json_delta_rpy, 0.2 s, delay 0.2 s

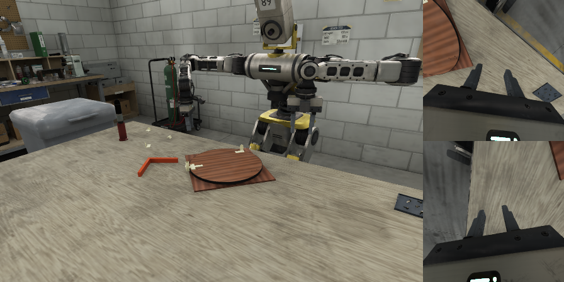R 375 -281 79, -3 6 -100, 82 57 1, 37. L 320 278 171, 0 -1 -100, -49 87 -1, 49. Base. Camera 1143 661 481, -65 -67 -37, -71 71 -4

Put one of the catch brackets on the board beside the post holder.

{"right": {"position": {"x": 11.7, "y": -38.7, "z": -4.6}, "rotation": {"roll": 0.5, "pitch": 0.4, "yaw": -0.4}, "grip": 0.38}}
